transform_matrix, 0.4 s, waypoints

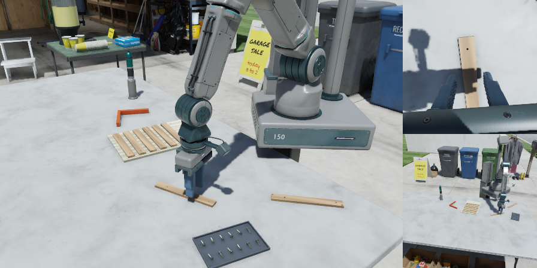R 370 -315 36, 0 0 -100, 90 -44 0, 40. Base. Camera 1093 -253 556, -89 -5 -44, -6 100 0
matrix: 0.439 0.899 0.003 0.370 0.899 -0.439 0.000 -0.315 0.002 0.003 -1.000 0.036; gripper: 0.040
base: 0.000 0.000 0.000

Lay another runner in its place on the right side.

matrix: 0.439 0.899 0.003 0.370 0.899 -0.439 0.001 -0.317 0.002 0.002 -1.000 0.021; gripper: 0.032
